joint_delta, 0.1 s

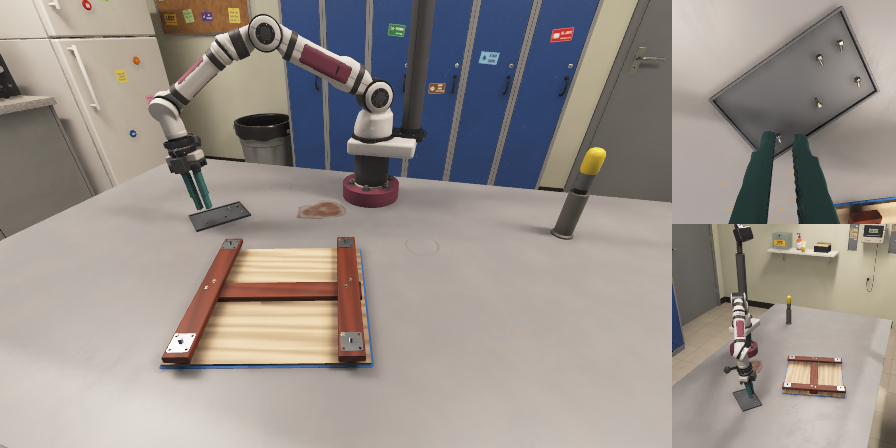R joints 59 56 70 -11 72 -95, 272 -395 54, 5 17 -98, -20 97 16, 15. Camera 867 158 434, -81 -26 -52, -29 96 -2

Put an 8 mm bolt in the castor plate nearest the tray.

R494471564520403420500
